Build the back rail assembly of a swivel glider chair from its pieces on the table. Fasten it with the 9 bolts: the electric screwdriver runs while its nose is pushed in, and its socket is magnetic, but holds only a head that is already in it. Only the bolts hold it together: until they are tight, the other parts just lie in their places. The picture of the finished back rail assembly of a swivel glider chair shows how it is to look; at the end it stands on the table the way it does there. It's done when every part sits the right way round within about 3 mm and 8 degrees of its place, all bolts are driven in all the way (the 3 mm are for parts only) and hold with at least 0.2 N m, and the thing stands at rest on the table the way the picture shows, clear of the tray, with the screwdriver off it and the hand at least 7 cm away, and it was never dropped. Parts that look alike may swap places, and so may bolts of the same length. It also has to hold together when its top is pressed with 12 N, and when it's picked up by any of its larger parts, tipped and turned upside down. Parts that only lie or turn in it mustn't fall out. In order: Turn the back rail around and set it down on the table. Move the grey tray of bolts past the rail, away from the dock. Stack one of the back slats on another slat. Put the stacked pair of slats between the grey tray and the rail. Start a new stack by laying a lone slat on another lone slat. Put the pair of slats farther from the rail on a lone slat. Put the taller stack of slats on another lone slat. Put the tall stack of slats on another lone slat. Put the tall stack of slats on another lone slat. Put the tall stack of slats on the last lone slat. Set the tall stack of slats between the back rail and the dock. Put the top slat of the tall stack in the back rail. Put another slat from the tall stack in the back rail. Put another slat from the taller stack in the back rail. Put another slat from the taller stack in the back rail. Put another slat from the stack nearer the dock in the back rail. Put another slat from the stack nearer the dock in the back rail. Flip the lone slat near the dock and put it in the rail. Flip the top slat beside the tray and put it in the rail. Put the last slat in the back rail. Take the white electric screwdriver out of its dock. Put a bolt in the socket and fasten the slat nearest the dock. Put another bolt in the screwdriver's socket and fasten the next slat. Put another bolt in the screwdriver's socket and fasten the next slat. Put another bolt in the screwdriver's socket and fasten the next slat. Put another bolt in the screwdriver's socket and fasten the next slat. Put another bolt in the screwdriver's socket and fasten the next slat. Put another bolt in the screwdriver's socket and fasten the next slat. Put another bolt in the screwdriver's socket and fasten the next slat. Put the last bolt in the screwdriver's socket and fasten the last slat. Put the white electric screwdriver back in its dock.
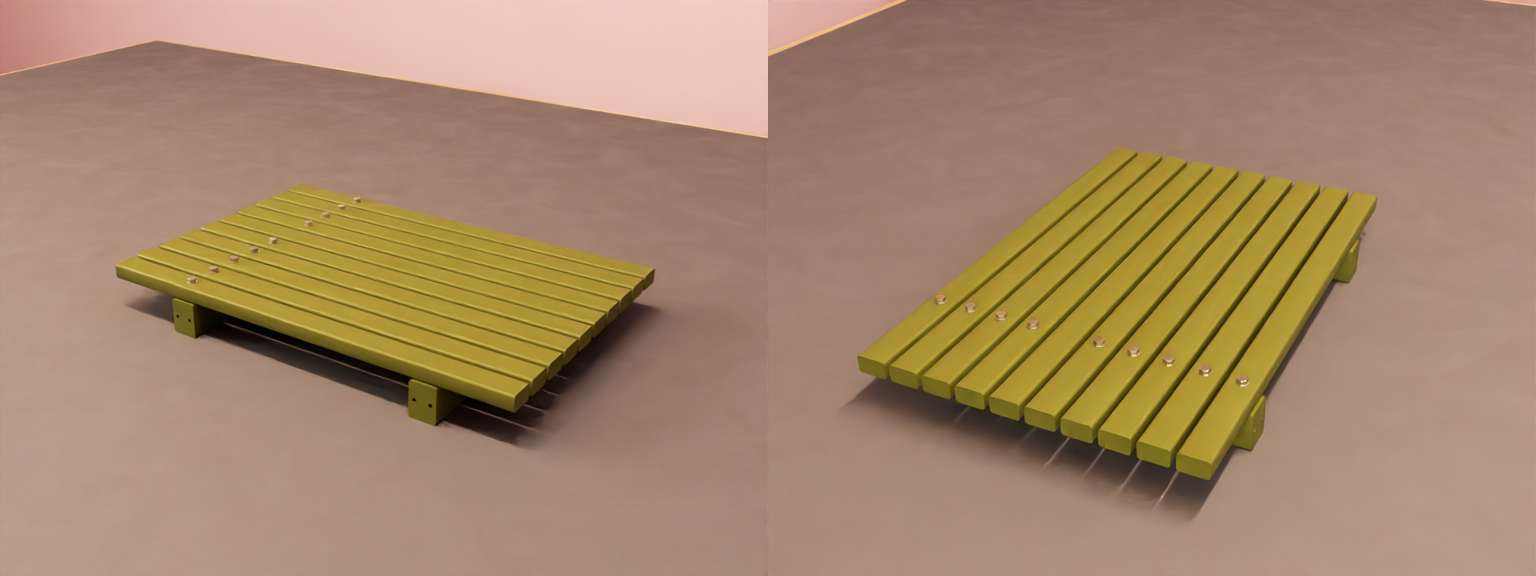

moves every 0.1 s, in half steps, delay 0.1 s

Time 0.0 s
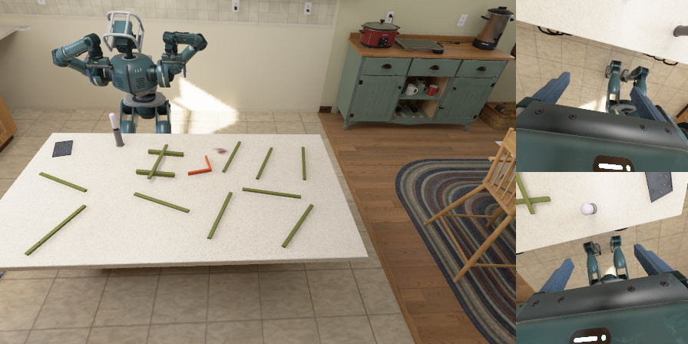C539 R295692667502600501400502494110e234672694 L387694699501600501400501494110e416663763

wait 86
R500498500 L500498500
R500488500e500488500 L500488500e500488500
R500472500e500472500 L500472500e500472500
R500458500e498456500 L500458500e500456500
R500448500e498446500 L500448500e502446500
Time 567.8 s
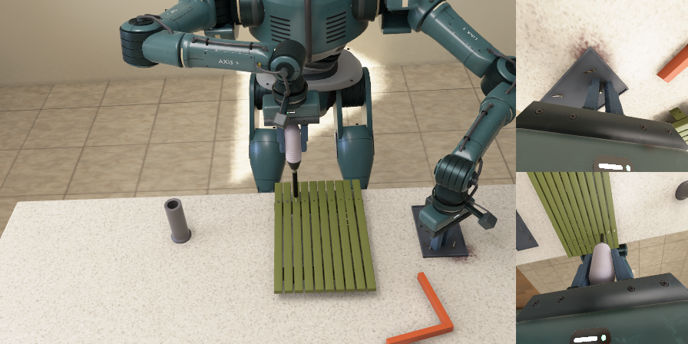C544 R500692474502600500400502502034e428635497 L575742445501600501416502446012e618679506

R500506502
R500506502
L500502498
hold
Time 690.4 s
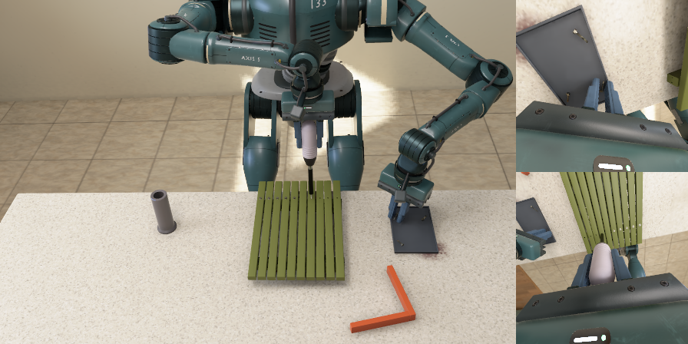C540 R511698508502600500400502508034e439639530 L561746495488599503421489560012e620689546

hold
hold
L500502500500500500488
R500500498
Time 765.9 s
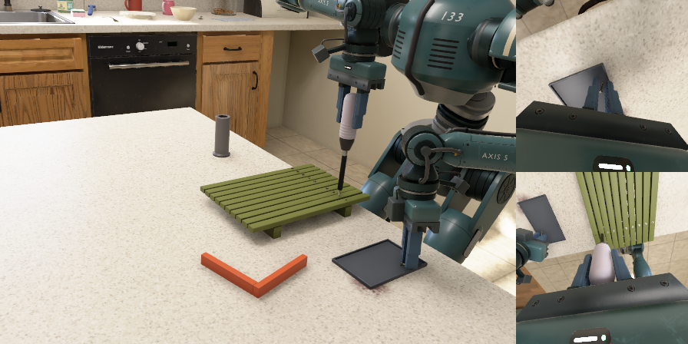C523 R552568491502600499444502583034e525510561 L576616439505599490502489401012e649559437

hold
hold
hold
R500500500499500502500 L500504500500500500488
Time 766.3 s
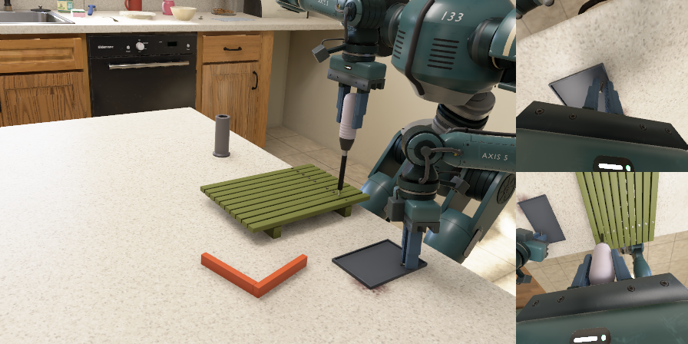C523 R552568491502600499444502583034e525510561 L576616439505599490502489401012e649559437

R501500498
R500502497
R501504496
R503504497 L500502503
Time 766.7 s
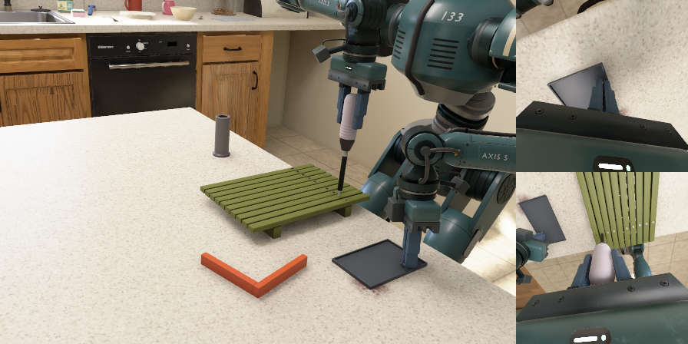C523 R552569491502600498444502583034e525510561 L576616438505599489502489401002e649559437

R501504498 L500500503503500500500
R500504500 L499498504506500502500
R500502500 L496498507515500507500
R500500500 L494500511518500510500
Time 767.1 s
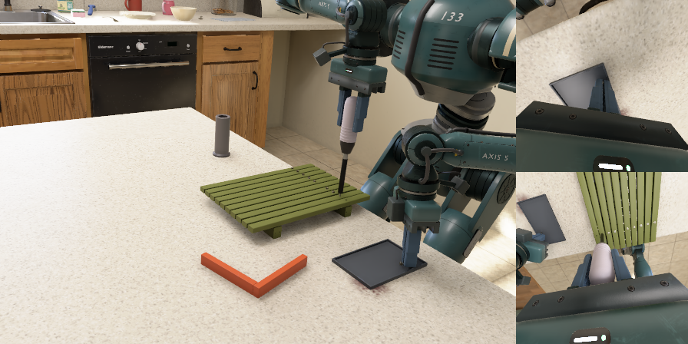C523 R552570490502600499444502583034e525511560 L576616439505599491502490400002e649559437

R500502500 L495502506513500506500
L497502503507500504500
R499504502
R499508502 L499500502500500500514
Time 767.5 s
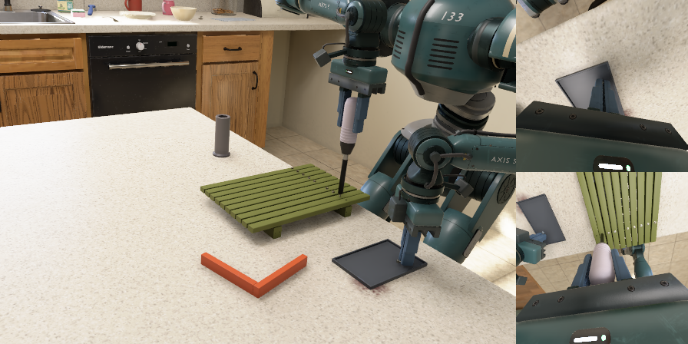C523 R552570490502600498444502583034e525511560 L575616440500600501502501400002e651558437

R500512500 L500500500500500500507
R500512500
R500512500 L500502500
hold
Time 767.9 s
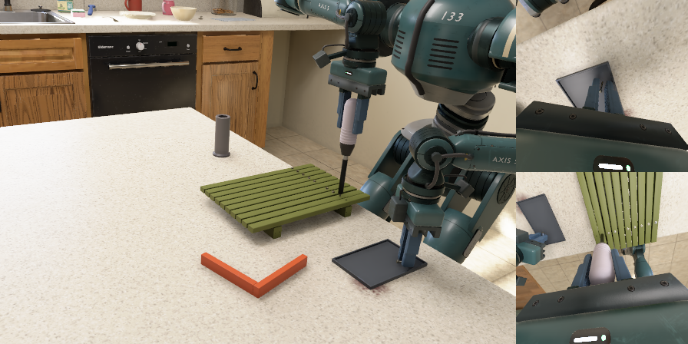C523 R552571490502600498444503583034e525512560 L575616440499600501502501400011e652558437

L500504500
R499510502 L500504500
hold
L500502500
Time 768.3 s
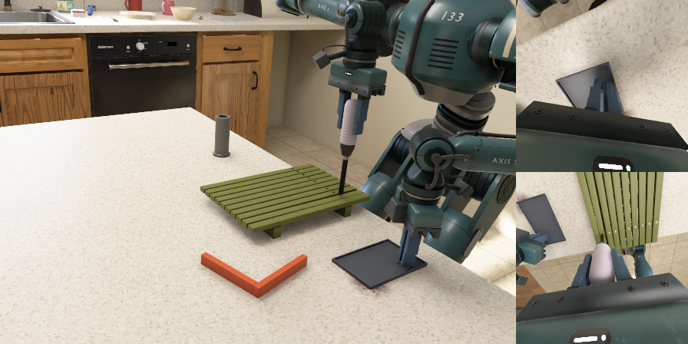C523 R552571490502600498444503583034e525512560 L575617440499600501502501400007e652558437

R499512502
L498502499501500498493
hold
L499502502500500500500
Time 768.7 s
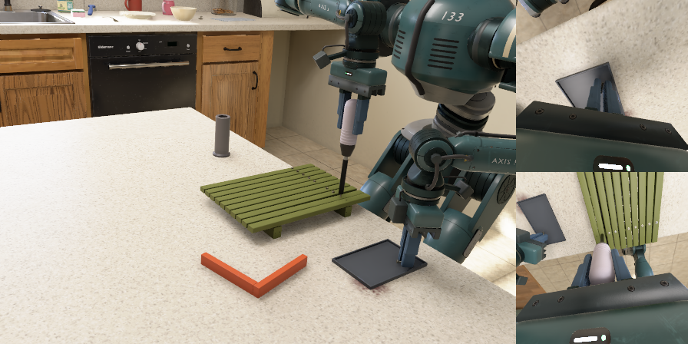C523 R553571490502600498444503583034e525512560 L575617440500600502502502400002e651559437

hold
hold
hold
hold
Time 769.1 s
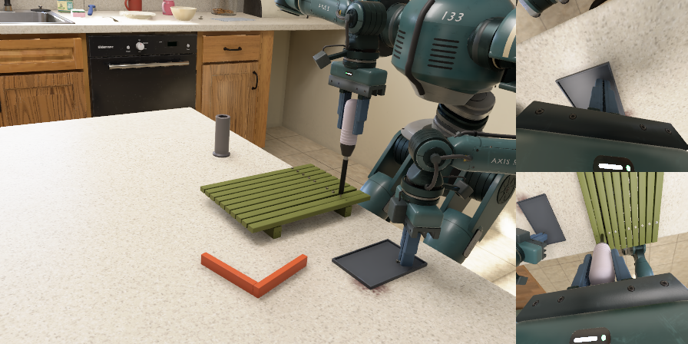C523 R553571490502600498444503583034e525512560 L575617441500600501502501400002e651559437

L501496498
L501486498
L498466499
L498454499
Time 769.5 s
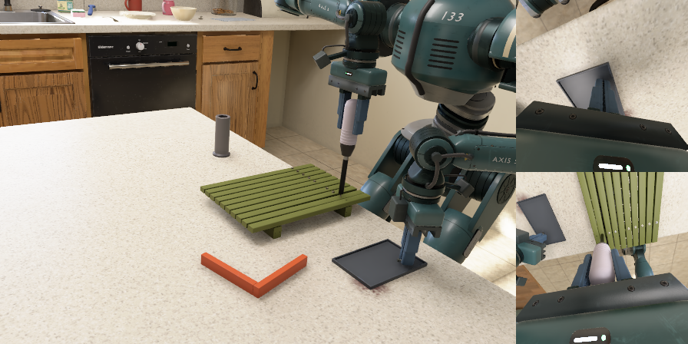C523 R553571490502600498444503583034e525512560 L575616441500600502502502400002e652558437

L498456499
L498468499
L498484499
L498496499
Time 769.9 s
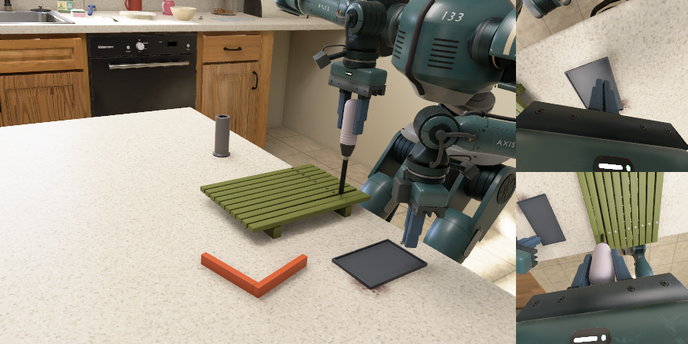C523 R553571490502600498444503583034e525512560 L575607440500600502502502400002e651555436

hold
hold
hold
hold
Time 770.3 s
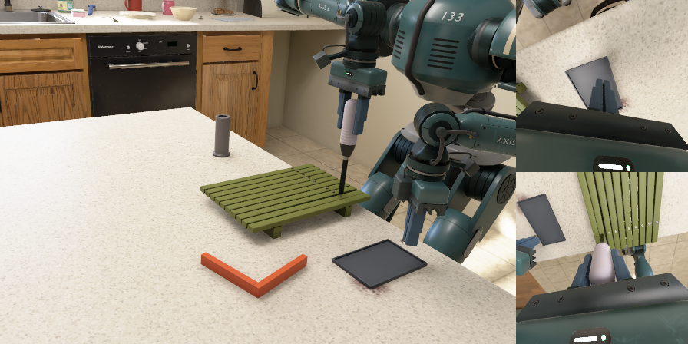C523 R553571490502600498444503583034e525512560 L575606440500600502502502400002e651555436

hold
hold
hold
hold
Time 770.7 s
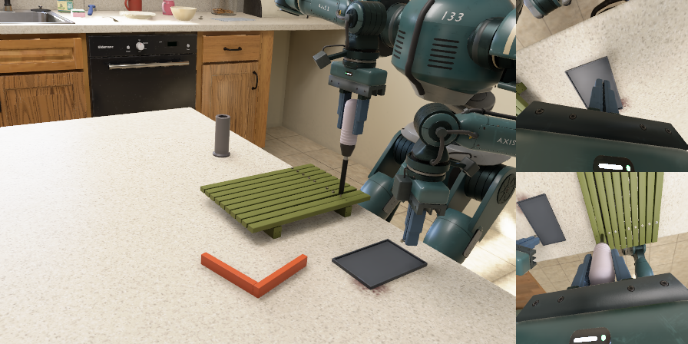C523 R553571490502600498444503583034e525512560 L575606440500600502502502400002e651555436

R497510500
R498506499
R500500500
R500494500
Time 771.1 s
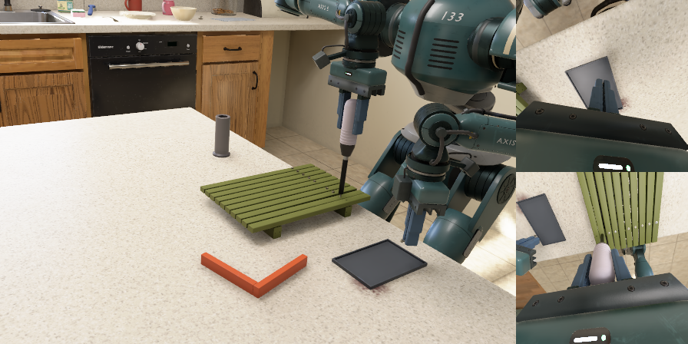C523 R552571490502600498444503583034e525512560 L575606440500600502502502400002e651555436

R500494500
R498494499
R499494502e503490500
hold
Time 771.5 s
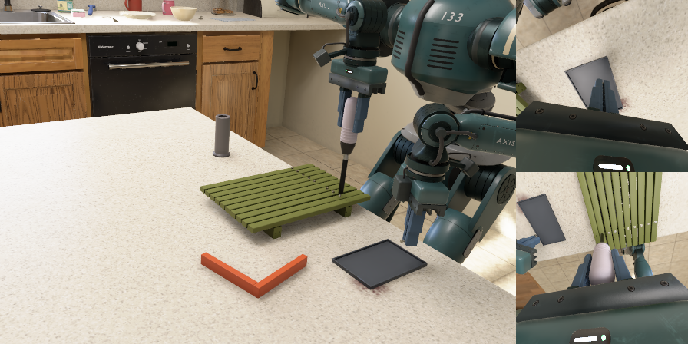C523 R552570490502600499444502583034e525511560 L575606440500600502502502400002e651555436

R499498502
R498500499
R500502500
R500504500
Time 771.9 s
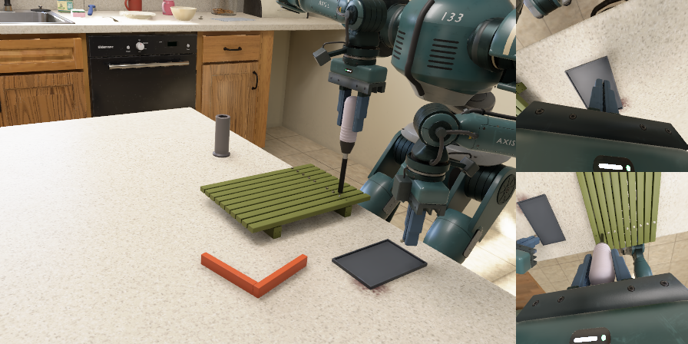C523 R552570491502600498444502583034e525510560 L575606440500600502502502400002e651555436

hold
R500502500
R500506500
R498510499
